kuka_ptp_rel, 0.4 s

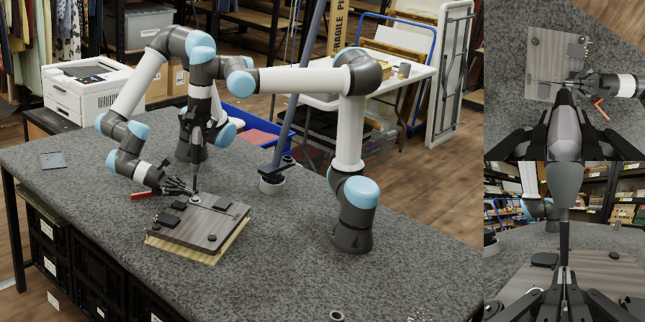R joints 5 25 112 76 28 26, 422 -39 119, -49 84 -23, 87 50 1, 2. L joints 38 7 86 94 90 68, 408 -20 325, 1 0 -100, 50 -87 0, 32. Camera 1482 1122 1032, -67 -59 -44, -69 72 9

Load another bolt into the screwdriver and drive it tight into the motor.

R: GRIP(0.0)
L: PTP_REL {A1 -0.17, A2 0.10, A3 -0.17, A4 -0.07, A5 0.00, A6 -0.17}
L: GRIP(22.4)
